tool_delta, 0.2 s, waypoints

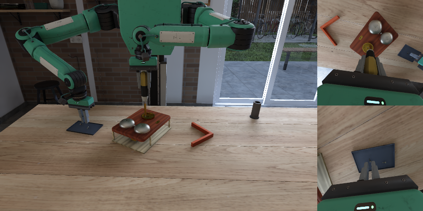R -358 484 856, 3 100 4, -96 1 30, 9. L -63 299 832, 0 100 1, -100 0 2, 28. Base. Camera 537, 0 43 90, 100 1 0

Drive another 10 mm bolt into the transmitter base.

R501497504499505484501 L500500498500500500472 B500500500
